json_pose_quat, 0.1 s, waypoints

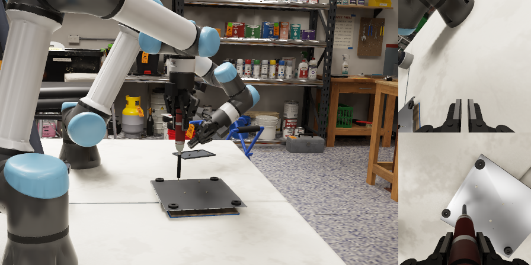R 388 94 220, 0 0 -100, 62 -78 0, 32. L 469 374 96, -77 -22 -60, 28 73 -62, 8. Camera 232 -1391 485, 14 97 -19, 99 -13 4
{"right": {"position": [0.388, 0.094, 0.220], "rotation": [0.001, -0.945, -0.328, -0.001], "gripper": 0.032}, "left": {"position": [0.469, 0.374, 0.096], "rotation": [0.372, -0.271, -0.852, 0.248], "gripper": 0.008}}

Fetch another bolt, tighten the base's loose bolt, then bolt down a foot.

{"right": {"position": [0.388, 0.093, 0.221], "rotation": [0.001, -0.943, -0.333, -0.003], "gripper": 0.022}, "left": {"position": [0.465, 0.415, 0.086], "rotation": [0.275, -0.480, -0.812, 0.189], "gripper": 0.009}}
